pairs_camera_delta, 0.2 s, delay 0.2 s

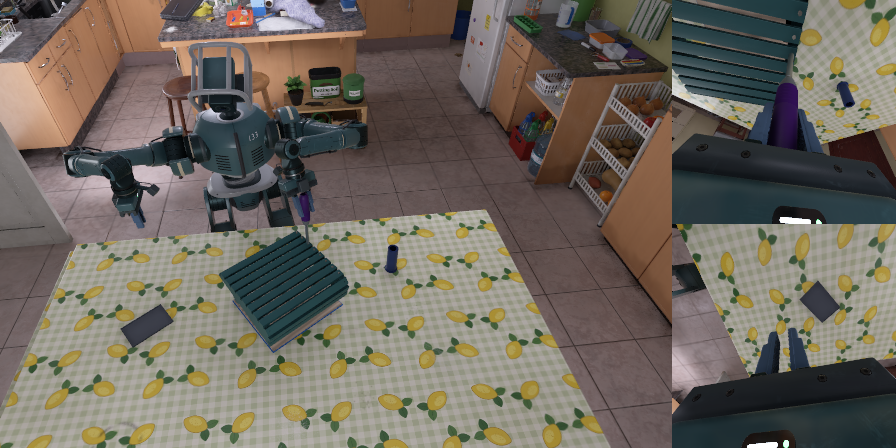R -608 -6 1362, 2 72 69, 15 68 -71, 14. L -96 -43 1407, 24 88 42, 81 -42 42, 31. Base. Camera 1283, -2 -72 -70

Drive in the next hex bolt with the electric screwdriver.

R: position x=+0 y=+0 z=+0 | L: position x=+0 y=+5 z=+5 rotation rx=+0.6 ry=-0.2 rz=+0.3 grip=-30
